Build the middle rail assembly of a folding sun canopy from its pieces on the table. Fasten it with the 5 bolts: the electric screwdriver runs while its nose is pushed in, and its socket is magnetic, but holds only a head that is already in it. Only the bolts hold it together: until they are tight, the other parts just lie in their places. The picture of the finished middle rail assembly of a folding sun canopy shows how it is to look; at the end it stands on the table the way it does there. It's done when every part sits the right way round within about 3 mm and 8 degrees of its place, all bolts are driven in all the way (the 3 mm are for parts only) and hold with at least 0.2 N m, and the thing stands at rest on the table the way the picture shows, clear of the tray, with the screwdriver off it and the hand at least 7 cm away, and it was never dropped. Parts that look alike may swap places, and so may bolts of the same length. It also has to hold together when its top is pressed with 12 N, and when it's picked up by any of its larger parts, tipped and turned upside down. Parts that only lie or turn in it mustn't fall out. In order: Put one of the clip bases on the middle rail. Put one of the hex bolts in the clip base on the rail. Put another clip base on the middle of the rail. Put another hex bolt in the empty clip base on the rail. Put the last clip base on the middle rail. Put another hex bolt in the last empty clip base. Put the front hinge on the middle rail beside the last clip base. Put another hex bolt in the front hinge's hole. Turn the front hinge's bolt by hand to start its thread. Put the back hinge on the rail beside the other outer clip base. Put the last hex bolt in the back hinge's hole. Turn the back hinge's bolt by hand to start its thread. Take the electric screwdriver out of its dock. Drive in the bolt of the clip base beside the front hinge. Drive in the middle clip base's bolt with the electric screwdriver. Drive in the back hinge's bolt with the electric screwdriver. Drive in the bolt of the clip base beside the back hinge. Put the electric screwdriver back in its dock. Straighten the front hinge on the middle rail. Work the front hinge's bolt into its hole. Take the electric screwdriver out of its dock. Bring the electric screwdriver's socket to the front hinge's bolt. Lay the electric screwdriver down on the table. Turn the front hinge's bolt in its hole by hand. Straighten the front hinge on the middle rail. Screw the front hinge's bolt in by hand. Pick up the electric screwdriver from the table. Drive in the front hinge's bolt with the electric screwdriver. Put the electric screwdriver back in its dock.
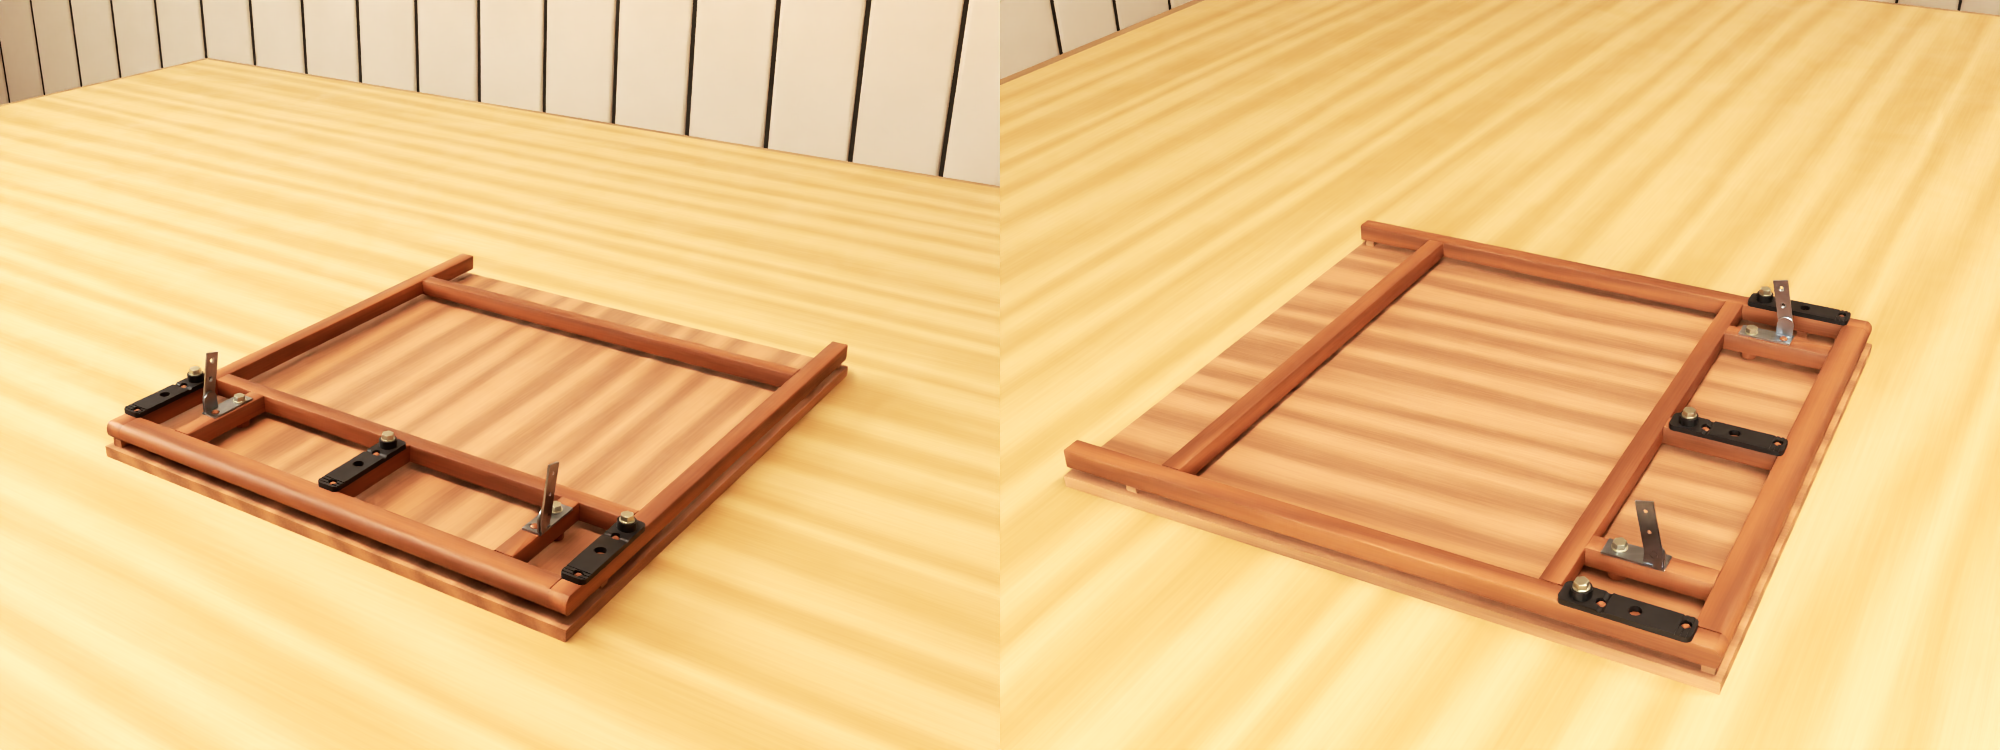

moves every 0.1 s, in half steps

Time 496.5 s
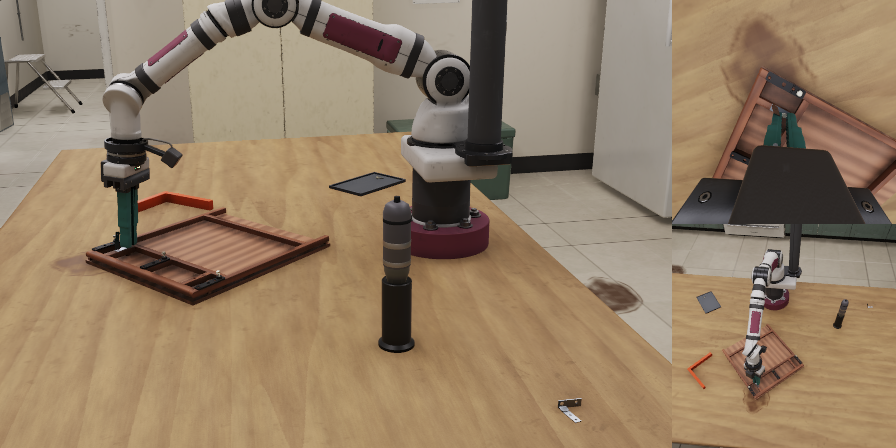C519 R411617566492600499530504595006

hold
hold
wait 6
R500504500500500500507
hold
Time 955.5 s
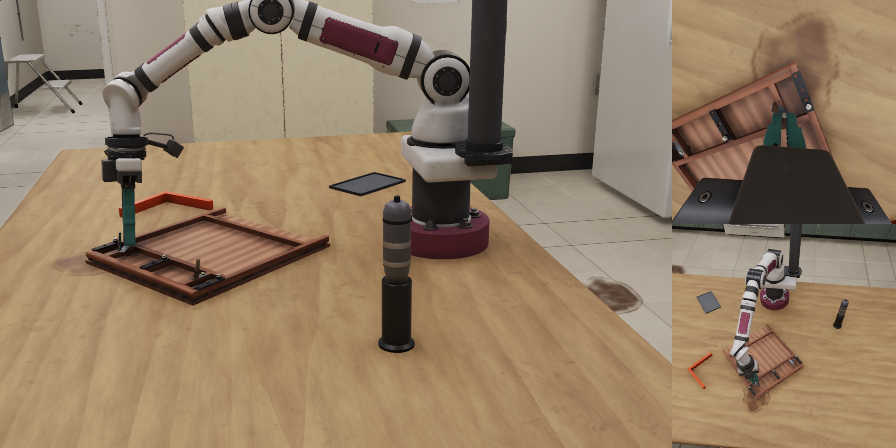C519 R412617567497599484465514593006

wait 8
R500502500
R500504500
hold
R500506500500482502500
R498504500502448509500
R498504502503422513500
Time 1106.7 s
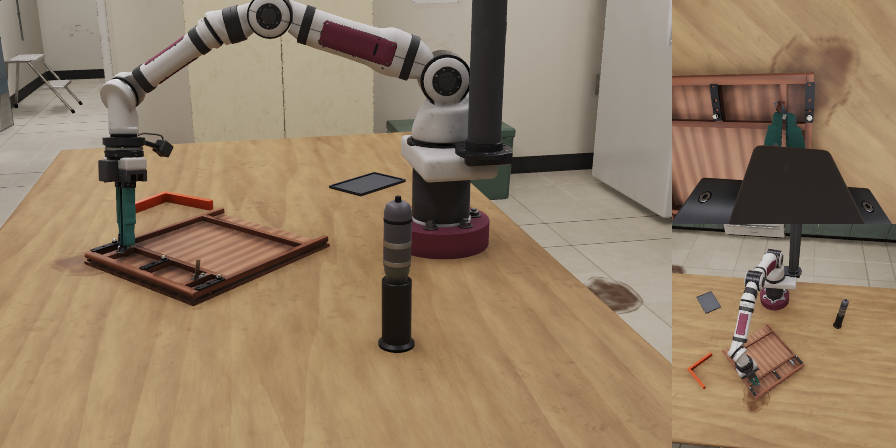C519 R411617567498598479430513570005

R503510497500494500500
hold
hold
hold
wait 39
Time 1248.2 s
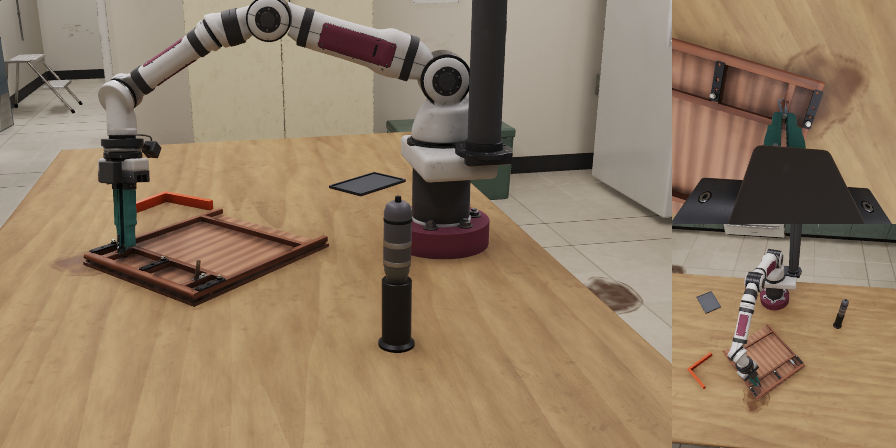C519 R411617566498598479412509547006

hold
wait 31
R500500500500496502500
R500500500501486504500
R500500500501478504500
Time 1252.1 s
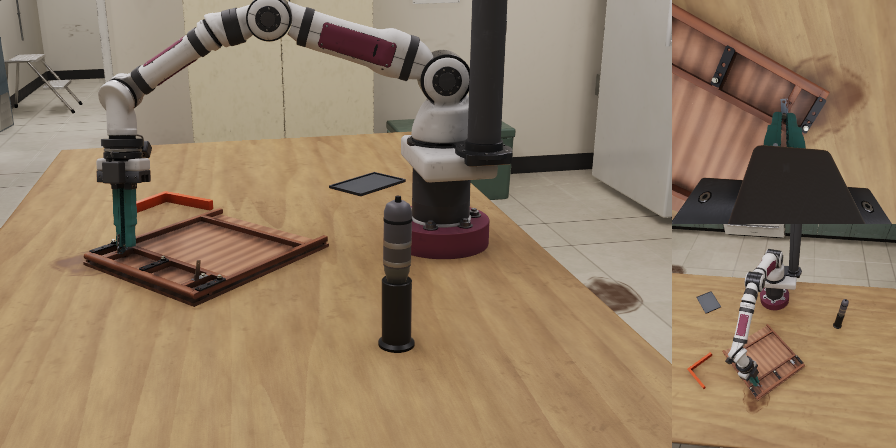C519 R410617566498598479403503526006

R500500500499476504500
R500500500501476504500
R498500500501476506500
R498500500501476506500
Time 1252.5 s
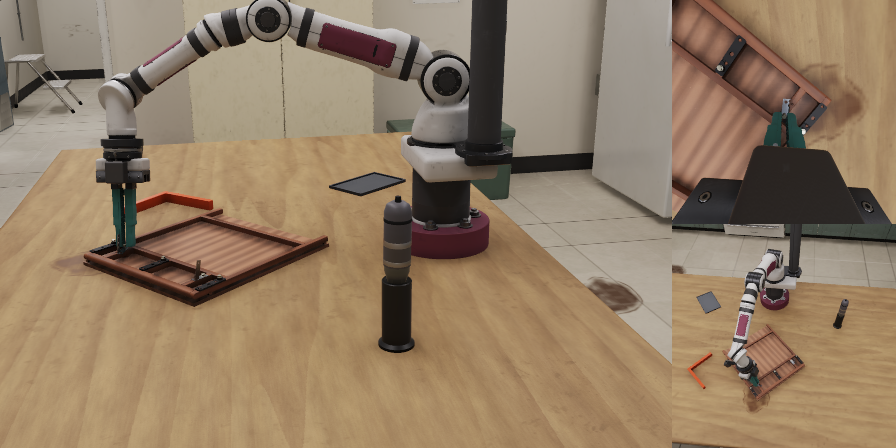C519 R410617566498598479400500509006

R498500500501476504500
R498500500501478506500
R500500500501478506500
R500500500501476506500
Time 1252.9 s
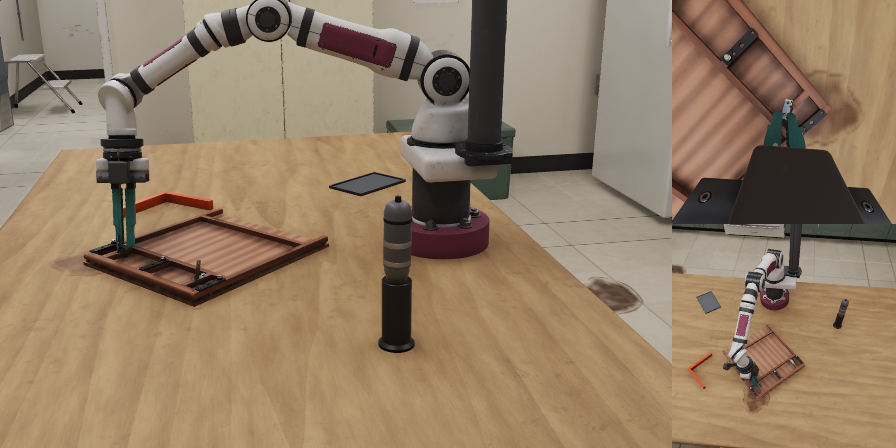C519 R410617566498598479400496492006

R500500500499476504500
R500500500499480504500
hold
hold
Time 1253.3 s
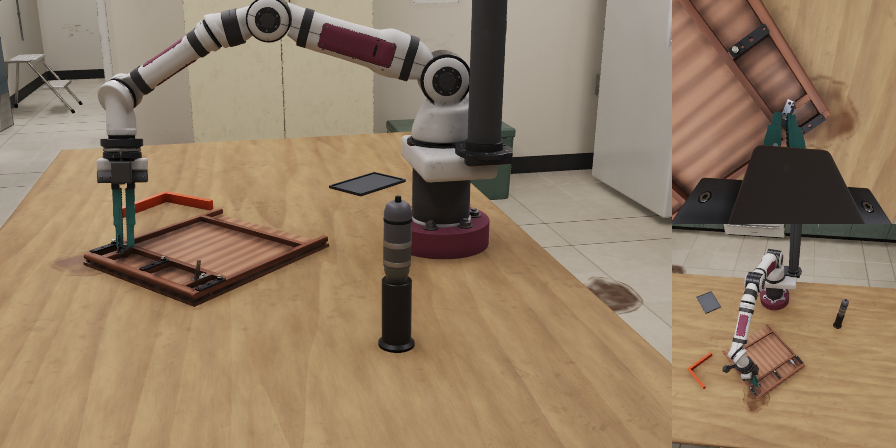C519 R410617566498598479402494481006

hold
hold
hold
hold
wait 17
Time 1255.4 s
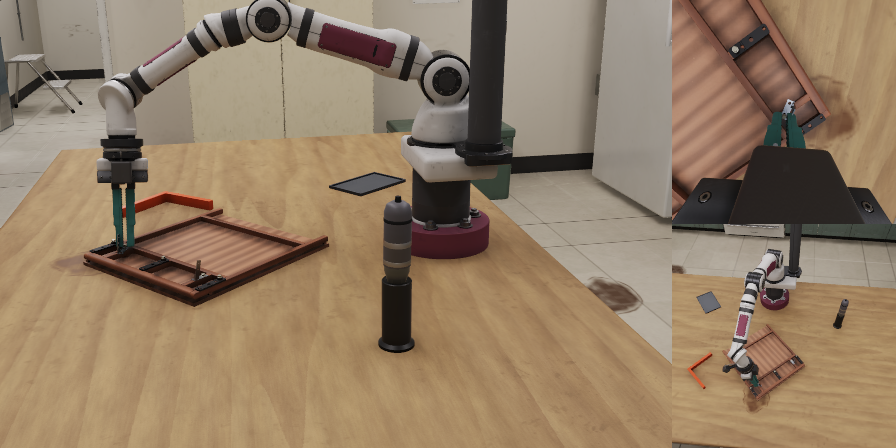C519 R410617566498598479402494481006

hold
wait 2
R500500500500500500514
R500500500500500500507
hold
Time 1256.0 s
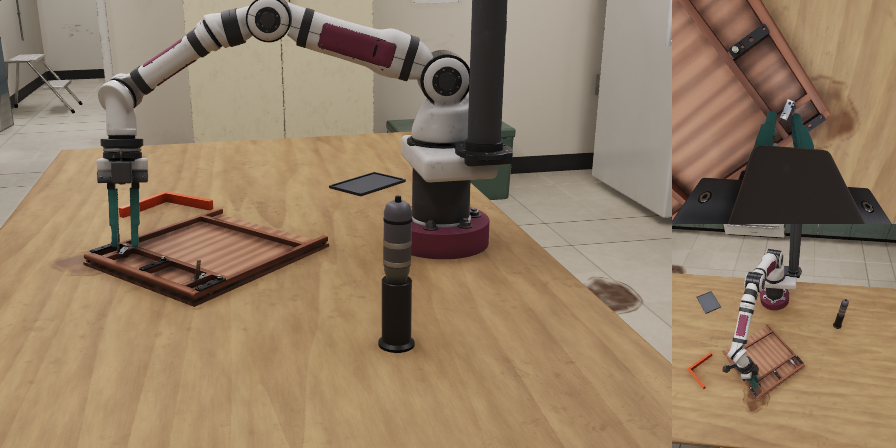C519 R410617566498598479402494481020

hold
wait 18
R500498500
R502496500
R502494500500508498500
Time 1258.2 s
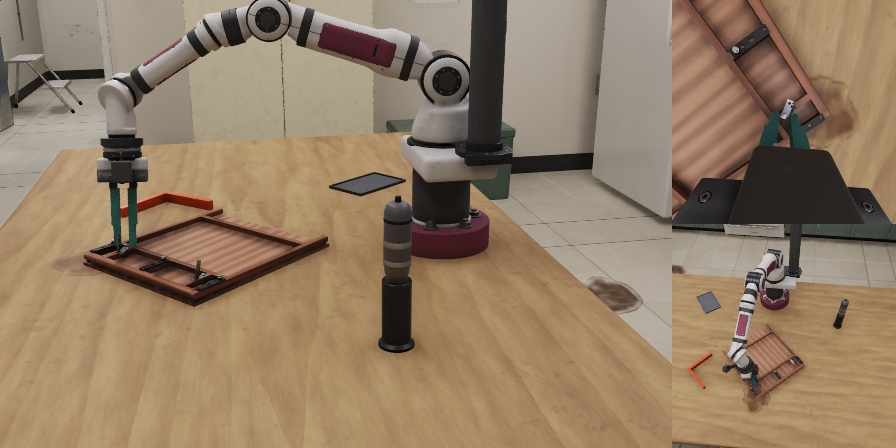C519 R410617566498598479402494481013

R502496500500532492500
R502498498499556485500
R502500498500568484500
R500500498500572484500
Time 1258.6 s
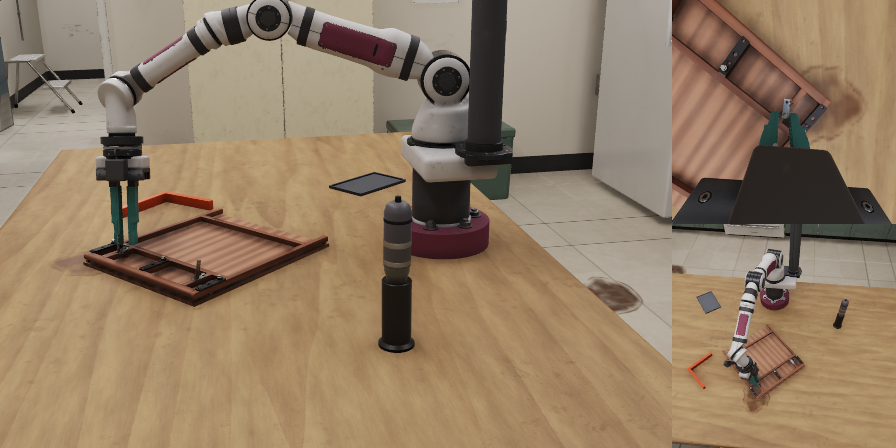C519 R411616566499598479401502515013

R500500500499572485500
R502500500499570485500
R502500500500570484500
R500500498499562485500
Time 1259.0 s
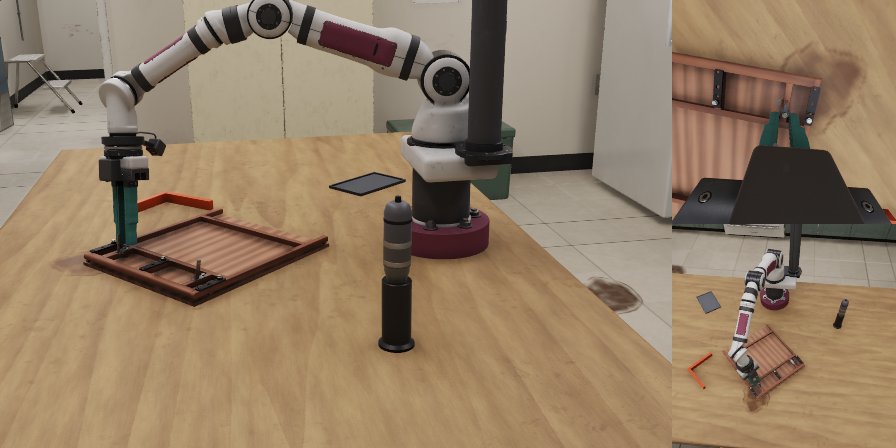C519 R411616566498598479422512561013

R500502498498538491500
hold
hold
hold
hold
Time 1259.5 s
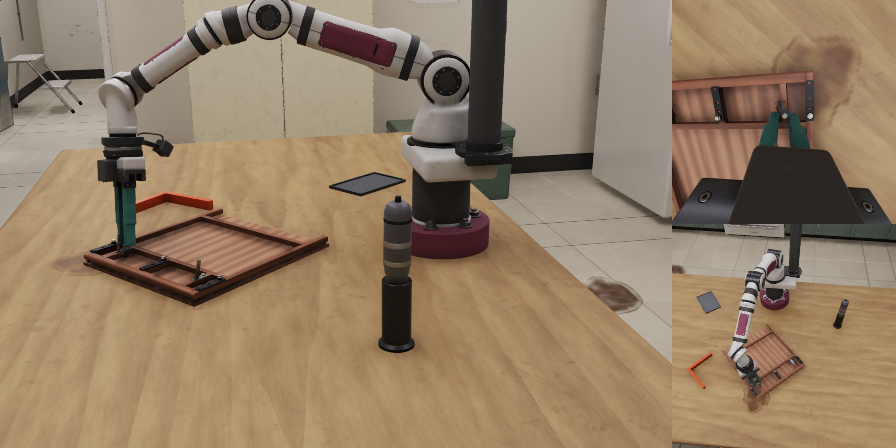C519 R411616566499598479434515573013

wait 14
R500500500500500500497
R500500500500500500509
hold
R500500500500500500497
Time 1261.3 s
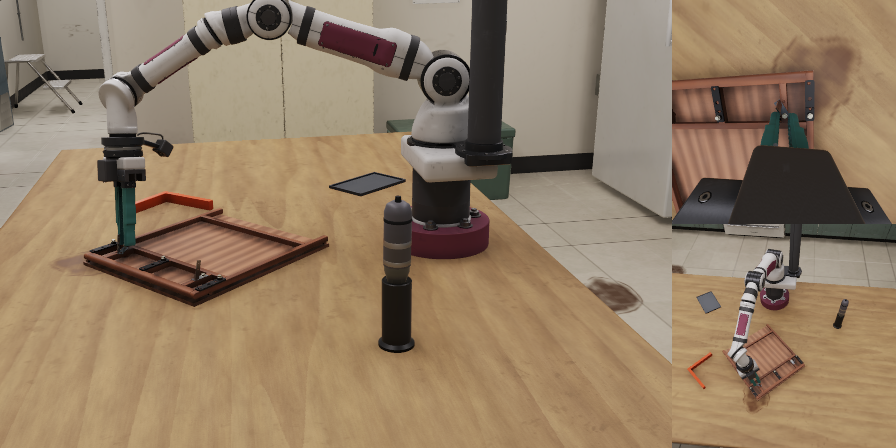C519 R411616566499598479434515573012

R500500500500500500497
R500500500500500500497
hold
hold
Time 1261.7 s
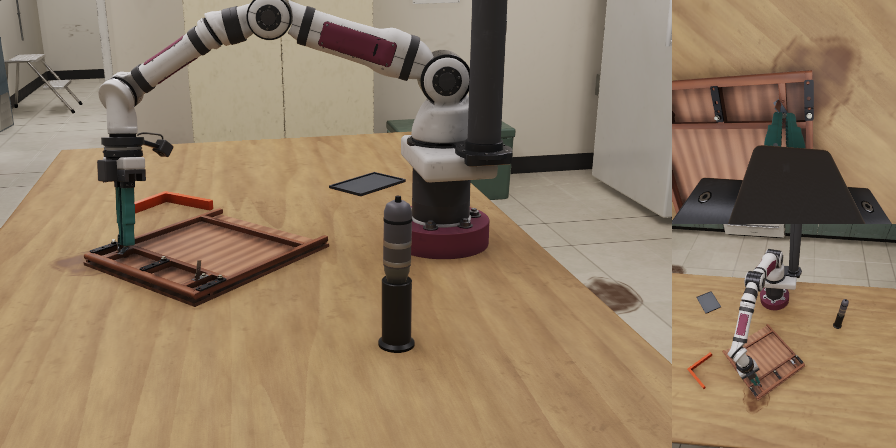C519 R411616566499598479434515573005

hold
hold
R500500500500500500509
hold
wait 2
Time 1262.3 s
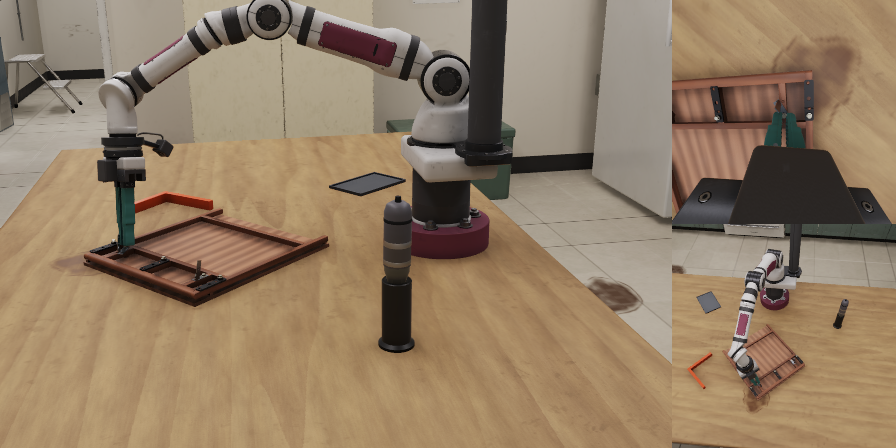C519 R411616566499598479434515573005

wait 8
R500502500
R500504500
hold
R500504500
hold
R498504498
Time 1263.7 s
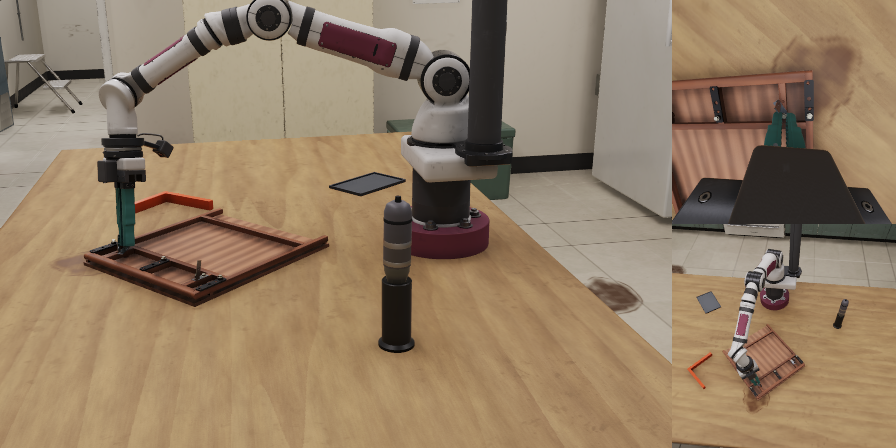C519 R411617566499598479434515573005

R498506498
hold
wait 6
R498506498500500500490
hold
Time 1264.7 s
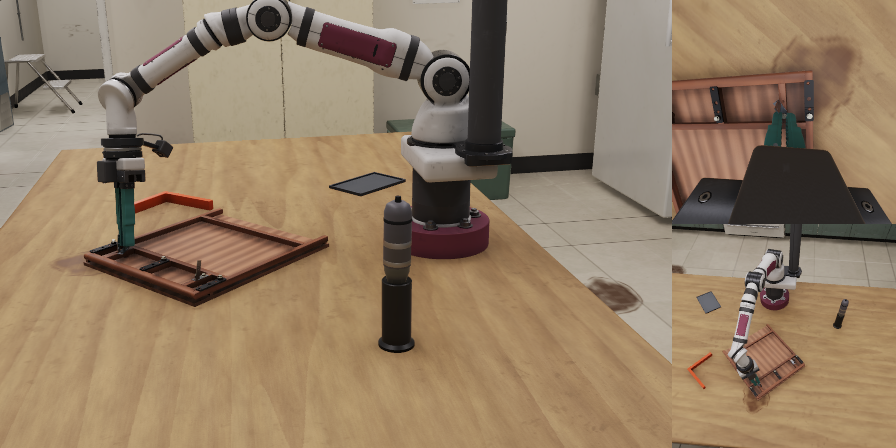C519 R411617566499598479434515573005

hold
hold
hold
hold
hold
hold
hold
hold
hold
hold
hold
hold
R498510498
R498512498
R498514498
R499516496
R499520496
R499522496
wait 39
R499524496502498502500
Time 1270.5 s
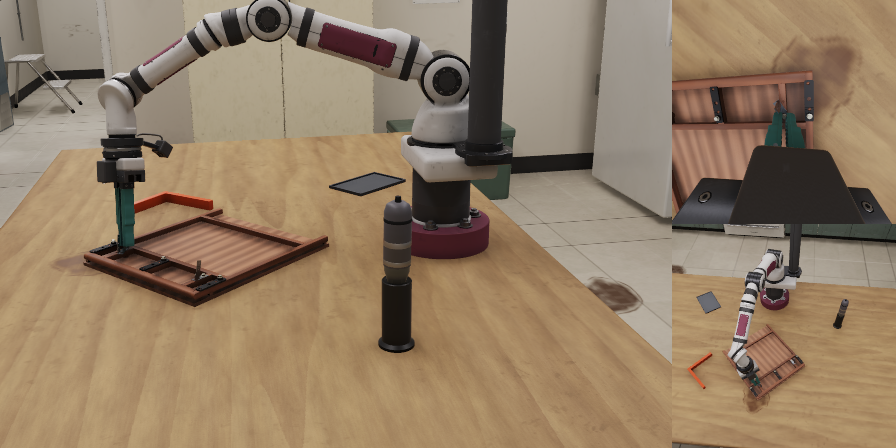C519 R411617566499598479434515573005

hold
R499524496500496500500
R499524496500496500500
hold
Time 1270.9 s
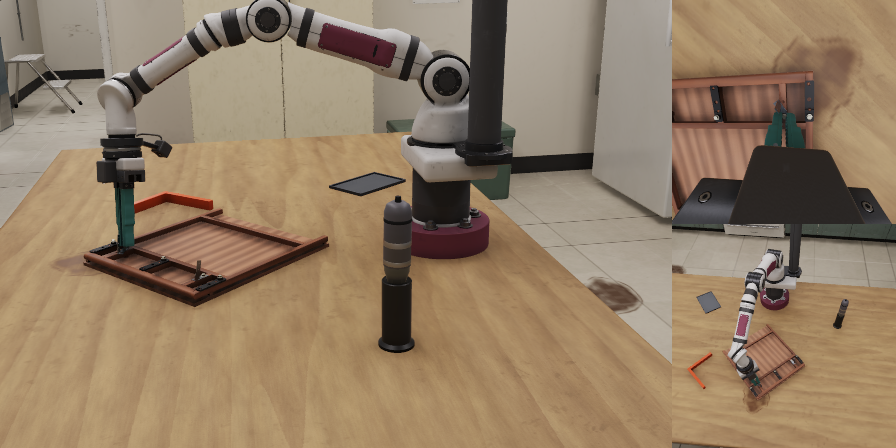C519 R411617566499598479433515572005

R499524496502498502500
hold
R499524496500496502500
hold
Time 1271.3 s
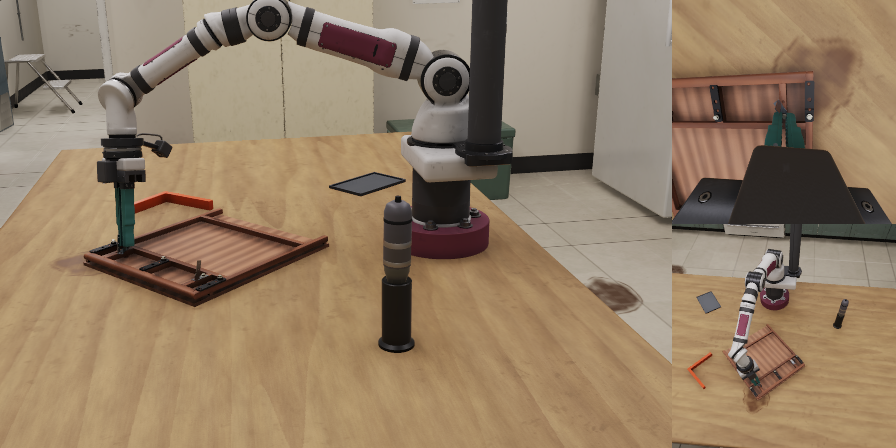C519 R411617566499598479432515572005

hold
R499522496
R499522496502496502500
hold
hold
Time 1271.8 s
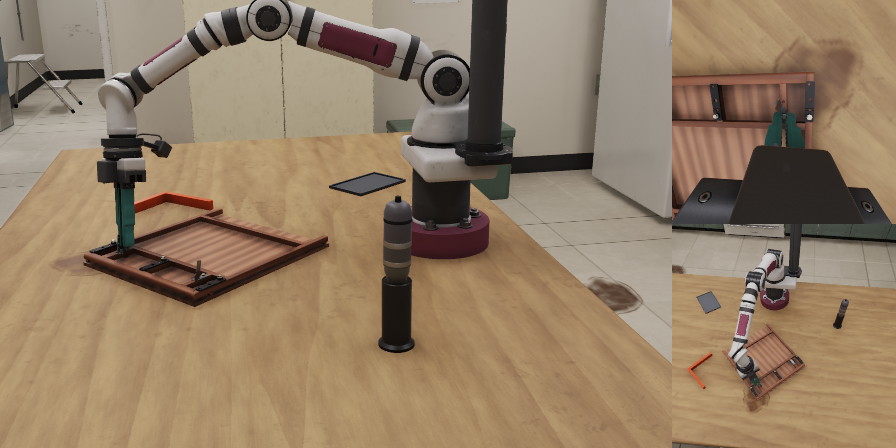C519 R411617566498598479431514571005

R499522496500496500500
hold
R501524496500496502500
hold
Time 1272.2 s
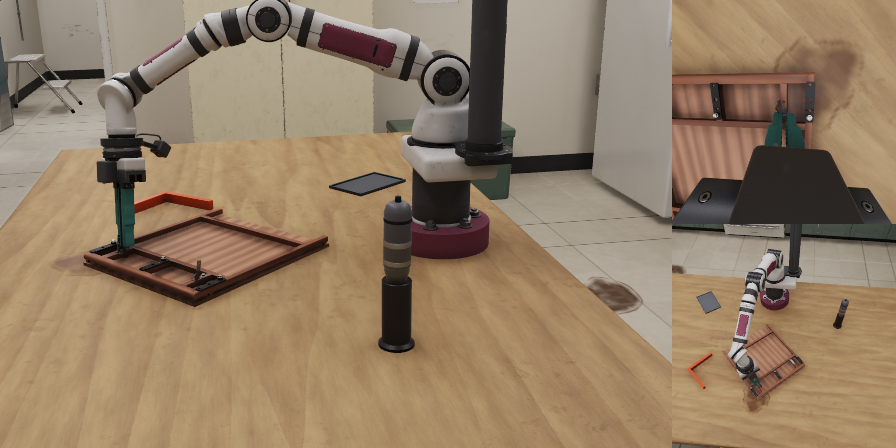C519 R411617566499598479430514570005

R499522496
R499522496500496500500
hold
R501522496
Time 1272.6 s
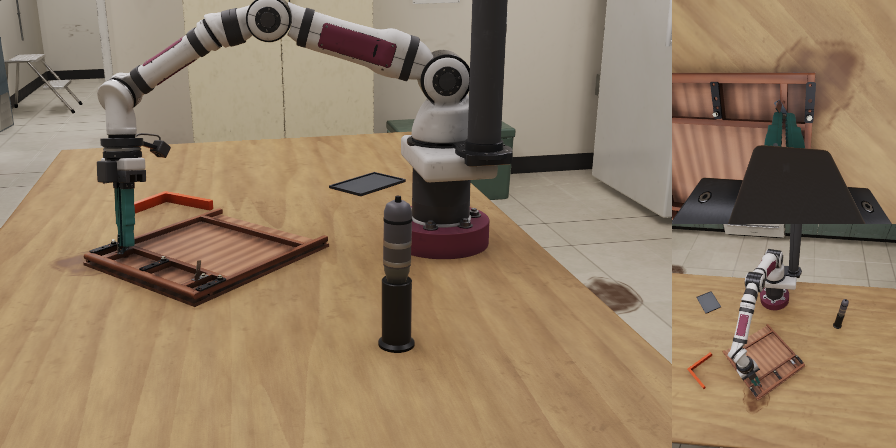C519 R411617566499598479429514569005

R501522496502496502500
hold
hold
R501522496500496500500
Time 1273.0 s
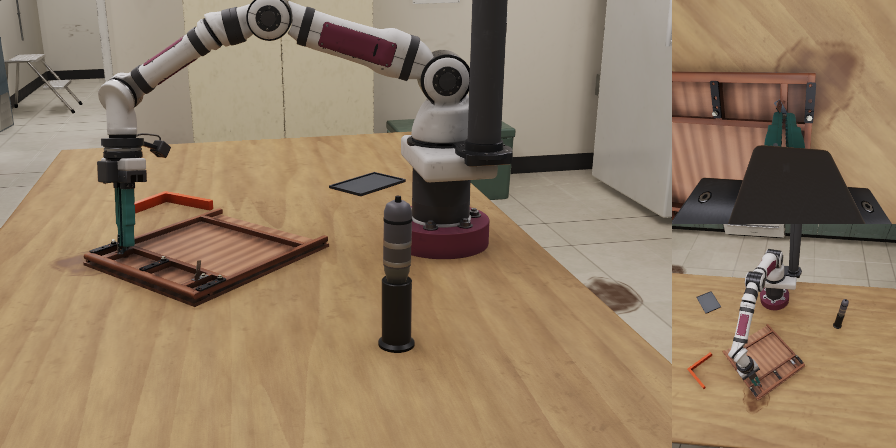C519 R411617566498598479428513568005

hold
hold
R501522496500496500500
hold
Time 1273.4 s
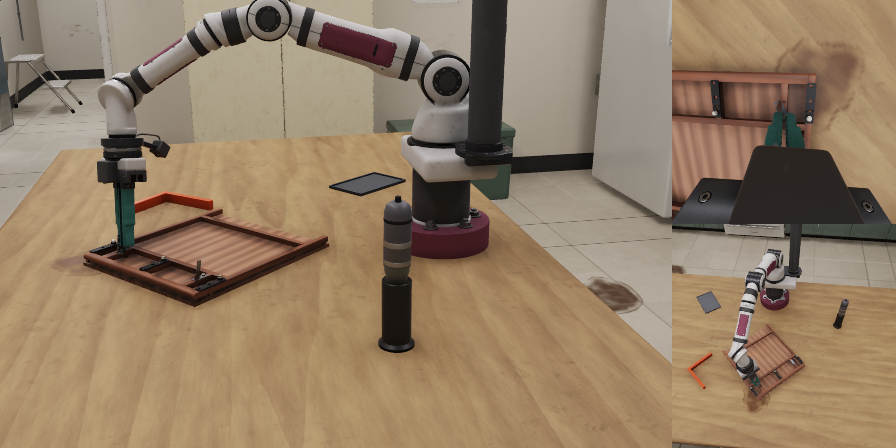C519 R411617566499598479427513567005

hold
R501522496500496502500
hold
hold
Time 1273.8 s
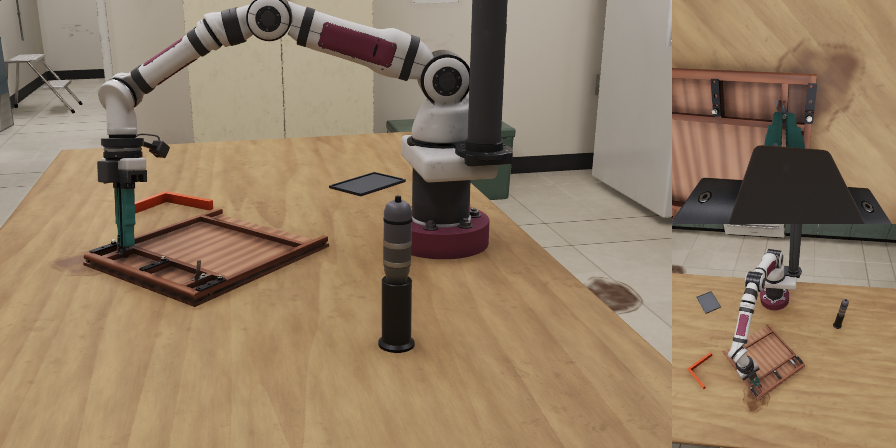C519 R411617566498598479426513566005

R501522496502496500500
hold
R501522496500496500500
hold
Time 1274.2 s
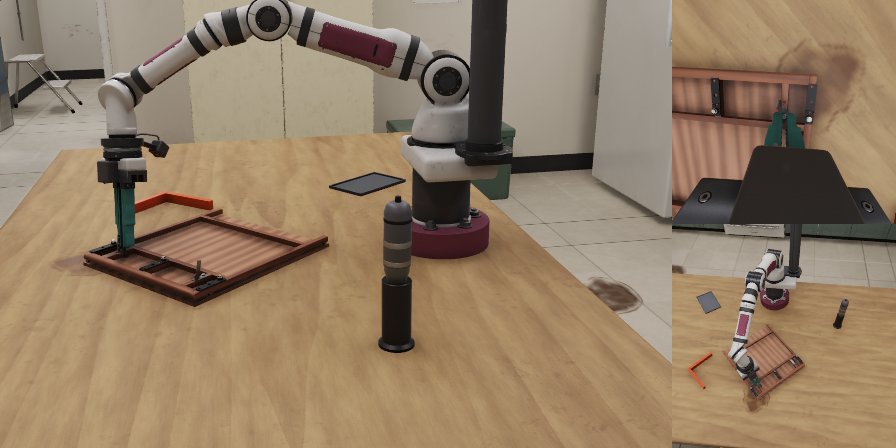C519 R411617566499598479425513565005

R501524496
hold
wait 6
R501524496500496502500
hold
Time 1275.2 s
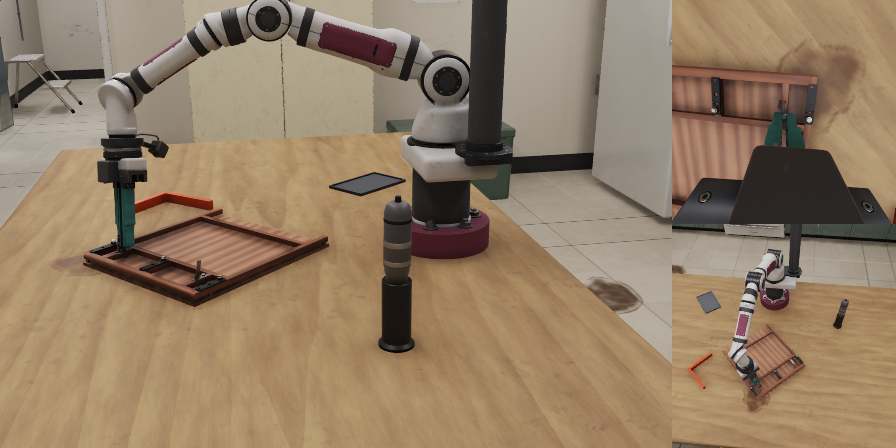C519 R411617566498598479424513564005

hold
R501524496502498500500
R501524496502496500500
hold
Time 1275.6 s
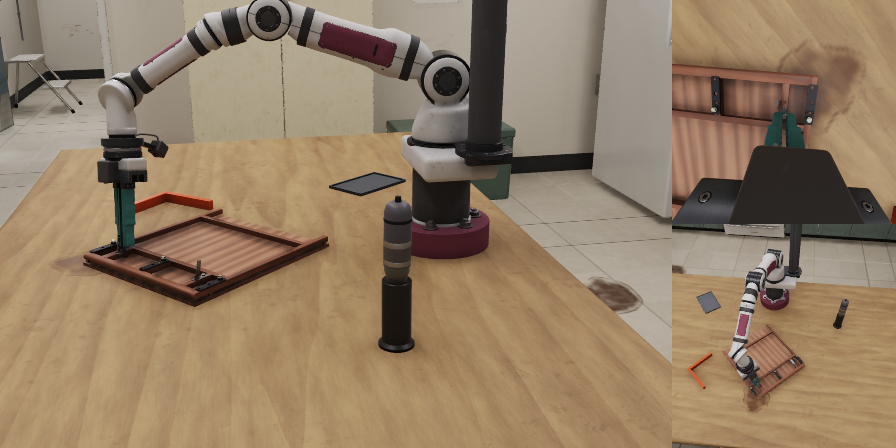C519 R411617566498598479423512563005

hold
hold
R501522496500496500500
hold
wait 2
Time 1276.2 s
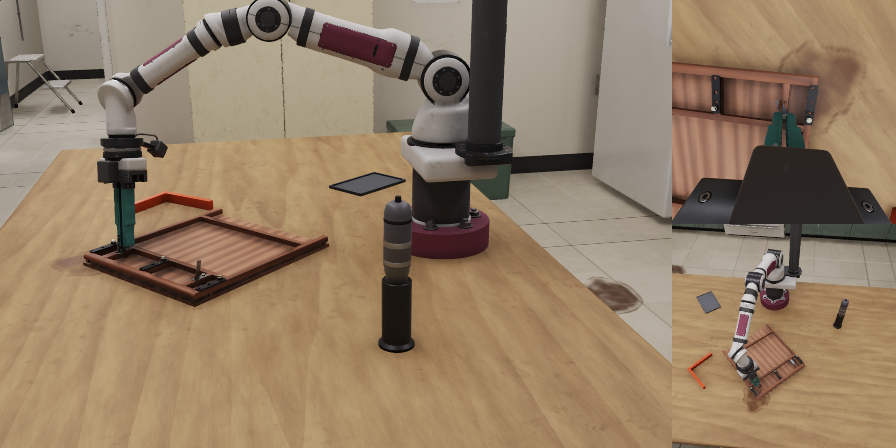C519 R411617566499598479422512562005

R501522496500496500500
hold
R501524496
R501524496502498502500
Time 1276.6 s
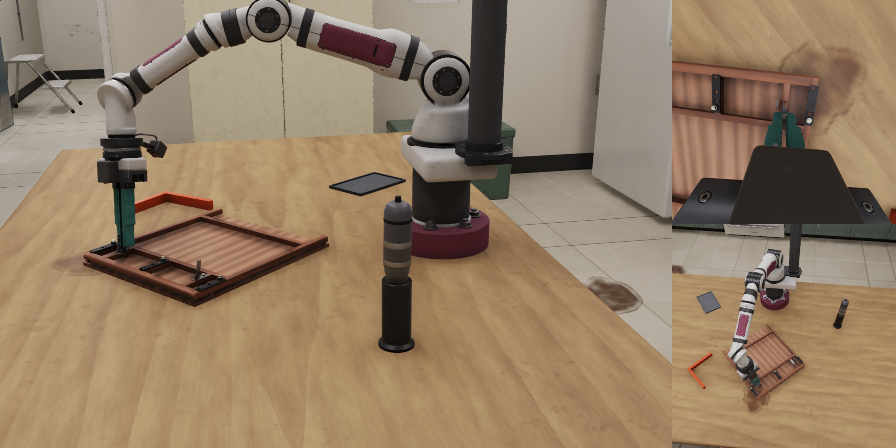C519 R411617566499598479422512561005

R501524496502496502500
hold
hold
R501524496500496500500
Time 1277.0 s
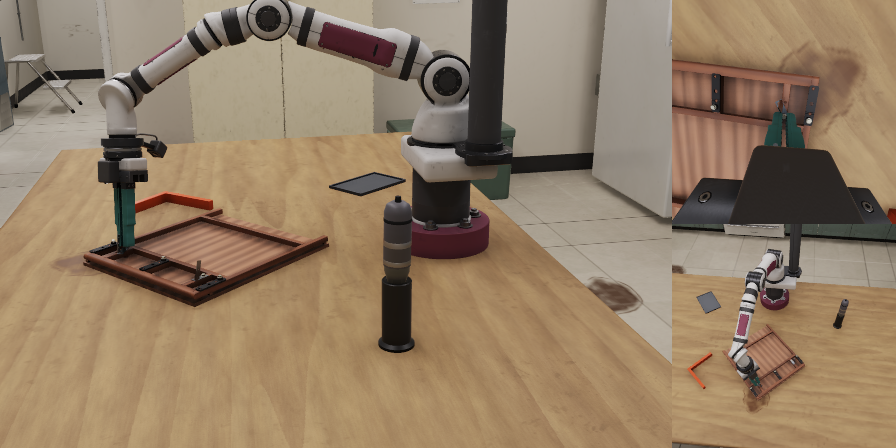C519 R411617566498598479421511560005

hold
hold
hold
R501524496500496500500
hold
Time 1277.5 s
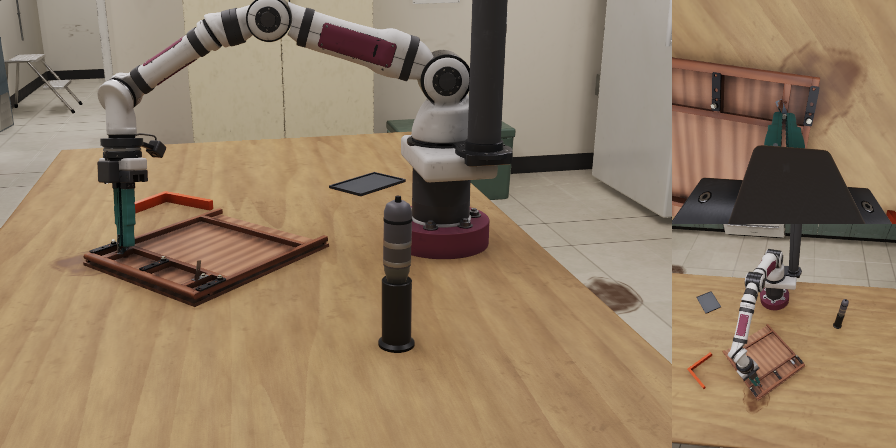C519 R411617566499598479420512559005

hold
hold
R501524496502496502500
hold
hold
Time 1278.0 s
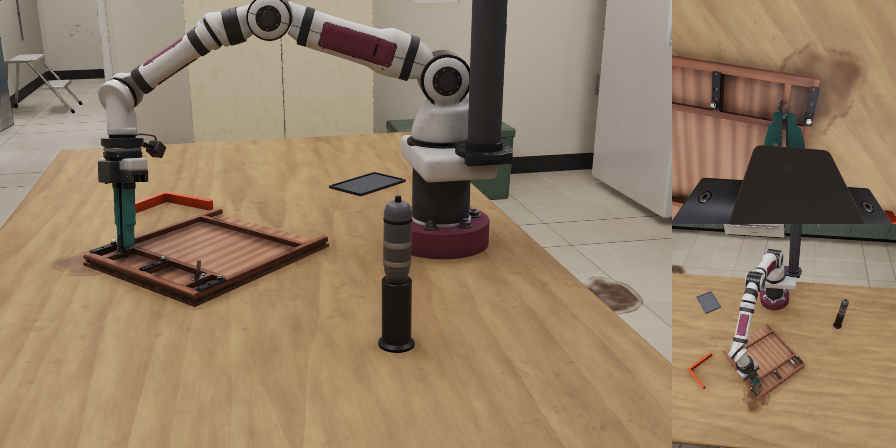C519 R411617566498598479419511558005

hold
R501524496500496500500
hold
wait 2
R501524496500496500500
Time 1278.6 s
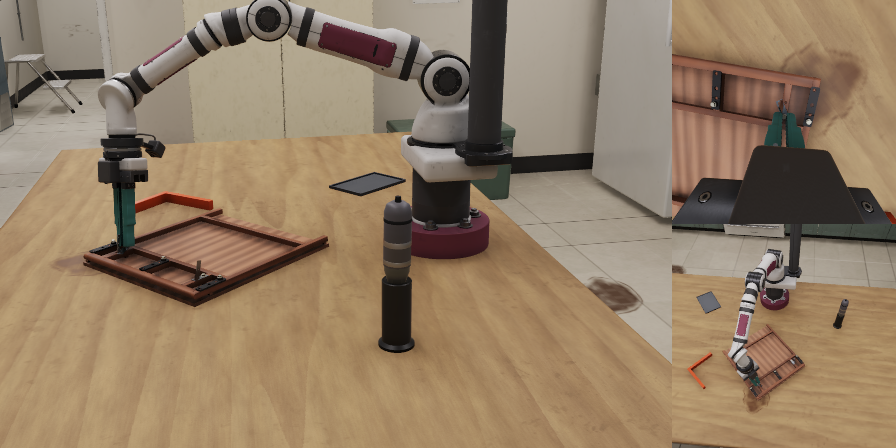C519 R411617566498598479418511557005

hold
hold
hold
R501524496502496502500
hold
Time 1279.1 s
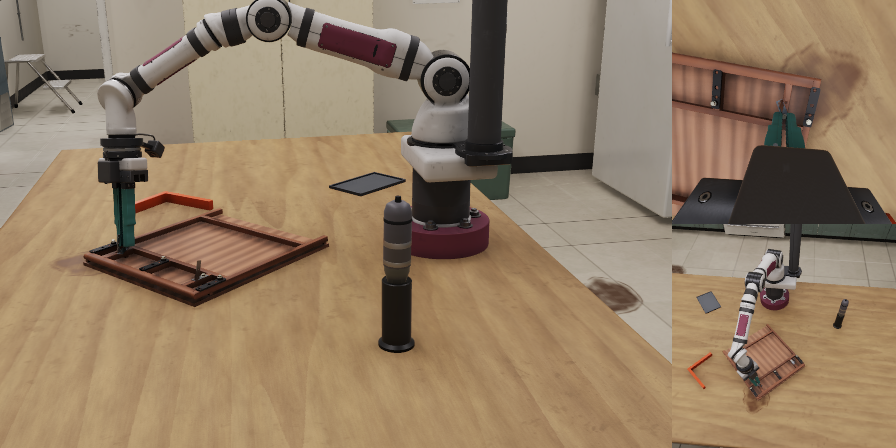C519 R411617566498598479417511555005

hold
R501524496500498500500
R501522496500496500500
hold
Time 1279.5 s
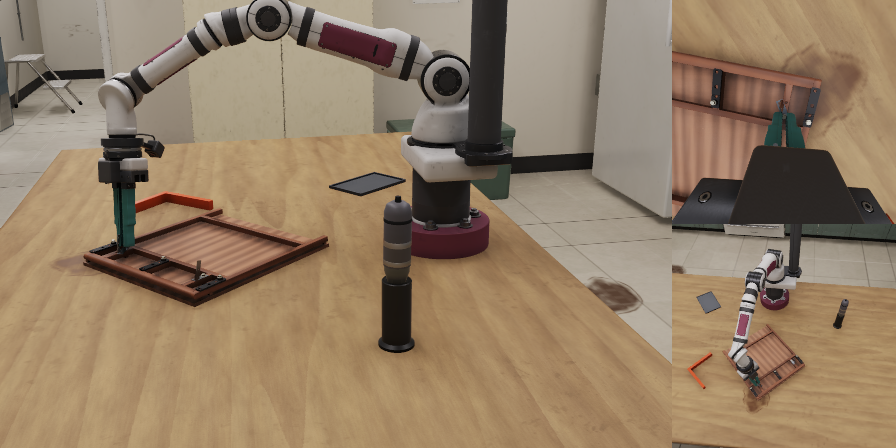C519 R411617566498598479417510555005

hold
hold
R500522498500496500500
hold
hold
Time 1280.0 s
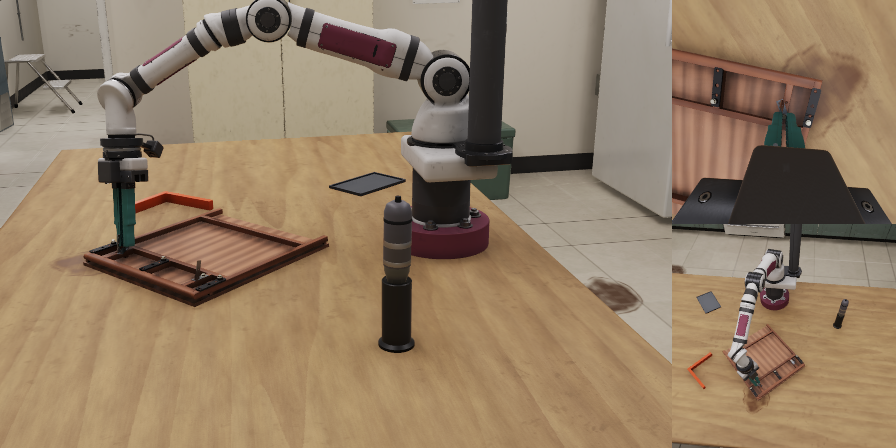C519 R411617566499598478416511553005

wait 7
R500522498502498500500
R500522498502496502500
hold
hold
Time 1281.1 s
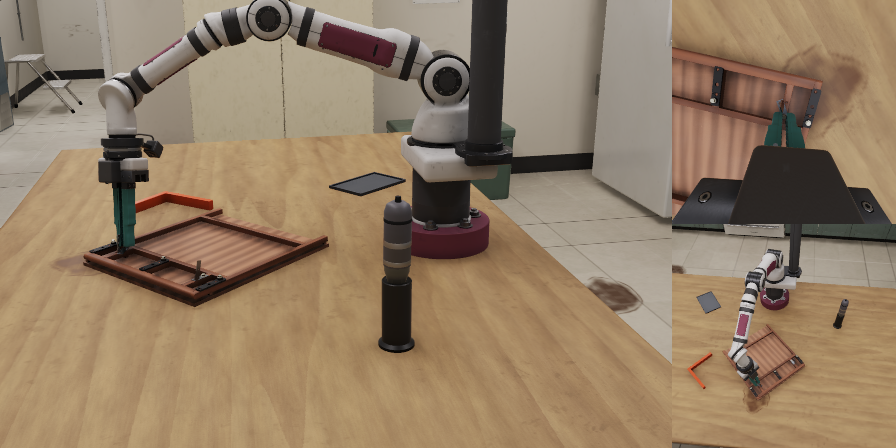C519 R411617566498598479415510552005

hold
R500522498500496500500
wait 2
R500522498502498500500
hold
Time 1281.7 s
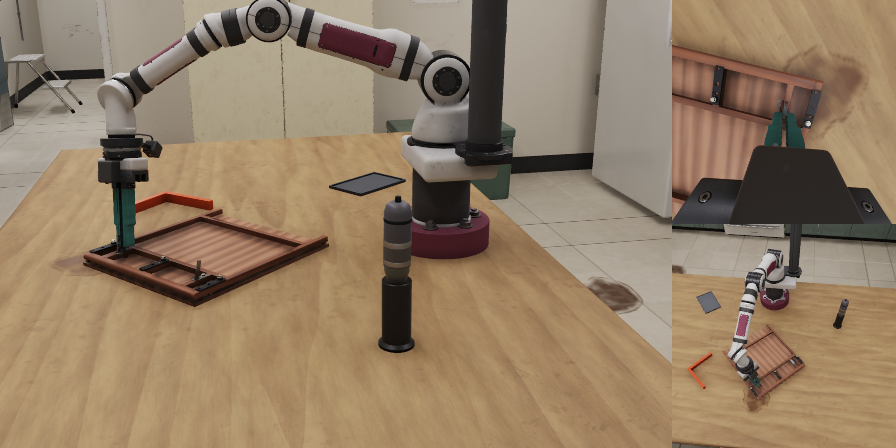C519 R411617566499598479414510551005

R501522496502496500500
hold
R501524496
hold
R501524496500496502500
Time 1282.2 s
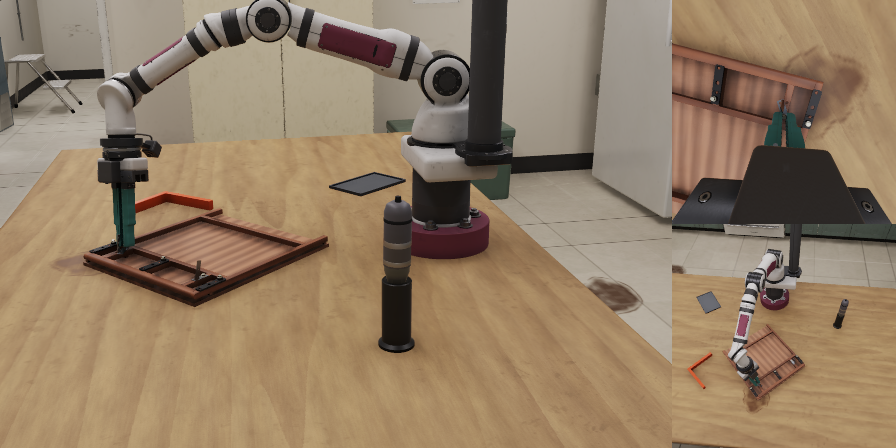C519 R411617566499598479414510550005

hold
hold
hold
R501524496502498500500
R501524496502496500500
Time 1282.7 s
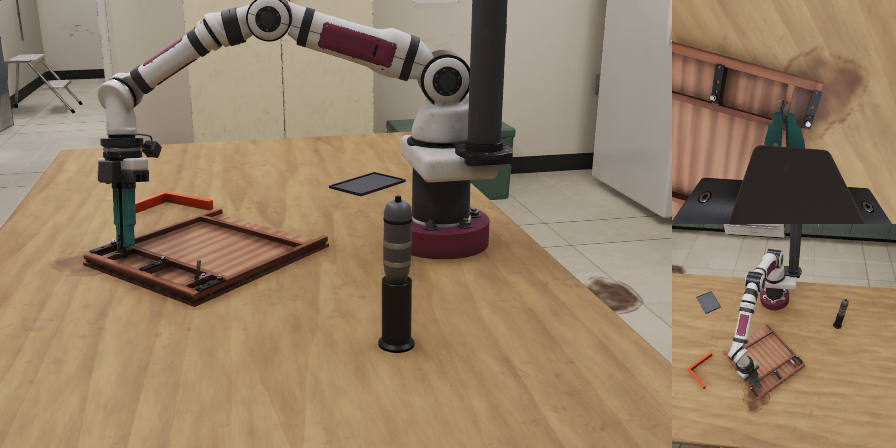C519 R411617566498598479413509549005

hold
hold
R501524496500498500500
R501524496500496500500
hold
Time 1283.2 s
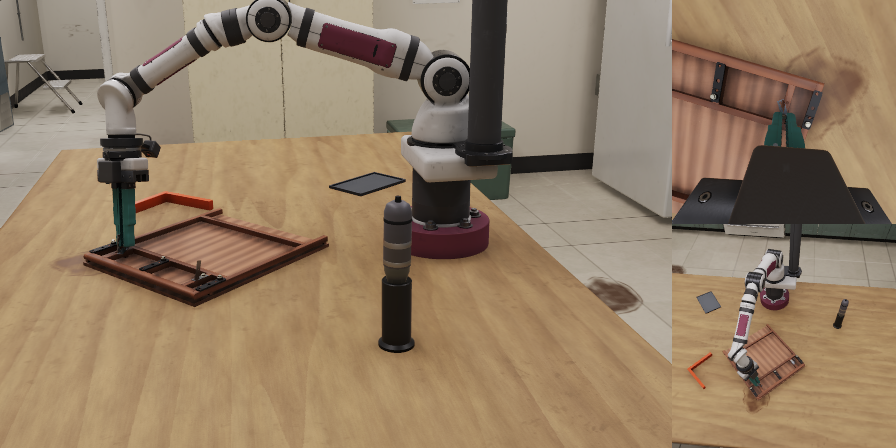C519 R410617566499598479412509547005

hold
hold
R502524498502496500500
hold
hold
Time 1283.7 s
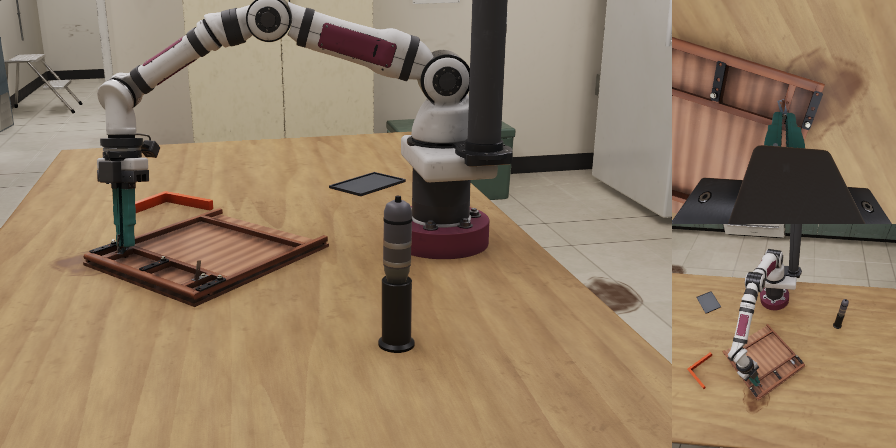C519 R410617566498598479412509546005

R502522498500498500500
hold
R502522498502496500500
hold
